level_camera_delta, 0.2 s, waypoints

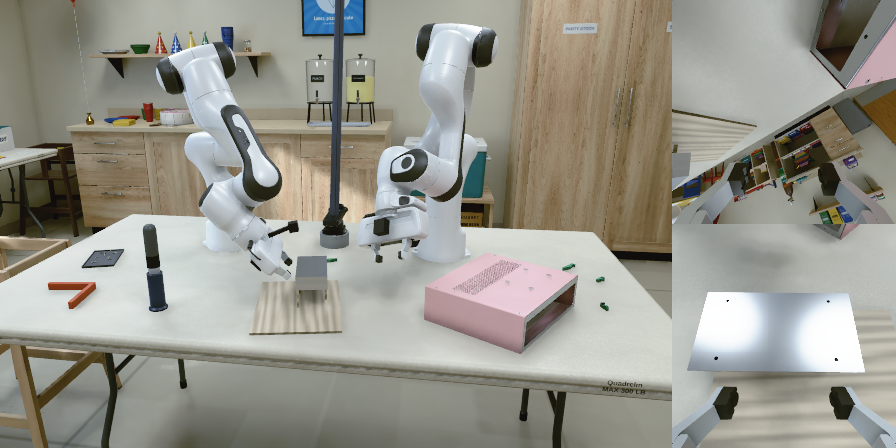R -135 526 1334, 69 72 3, 4 0 -100, 80. L 128 470 1260, -9 80 -59, 74 -34 -58, 60. Camera 617, 0 29 96, 100 1 0

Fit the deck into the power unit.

R502490501500499500500 L556493479500468488499
